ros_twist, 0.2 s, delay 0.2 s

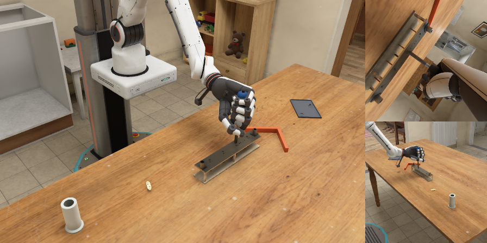R 758 -107 162, 62 -77 -17, 75 64 -18, 0, tips 49 92 145, 29 59 90, 8 55 91, -14 51 85, -32 48 81. Base. Camera 1228 -779 717, -60 58 -55, 69 73 1

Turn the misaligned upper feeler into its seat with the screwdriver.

twist: {linear: {x: 0.000, y: 0.002, z: -0.007}, angular: {x: 0.00, y: 0.00, z: 0.00}}
gripper: {position: 0.000}
thumb: {thumb_x: 0.000, thumb_y: 0.000, thumb_z: 0.000}
index: {index_x: 0.000, index_y: 0.000, index_z: 0.000}
middle: {middle_x: 0.000, middle_y: 0.000, middle_z: 0.000}
ring: {ring_x: 0.000, ring_y: 0.000, ring_z: 0.000}
little: {little_x: 0.000, little_y: 0.000, little_z: 0.000}
cmd_vel: {linear: {x: 0.000, y: 0.000}, angular: {z: 0.00}}
